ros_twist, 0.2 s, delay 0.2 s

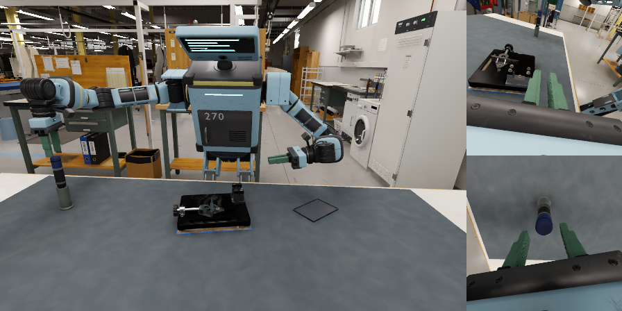R 541 -556 985, 0 0 -100, 97 26 0, 50. L 410 210 928, 8 -99 -15, -100 -8 0, 13. Base. Camera 1337 122 1271, -94 -6 -33, -7 100 1

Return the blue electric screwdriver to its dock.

finished: true
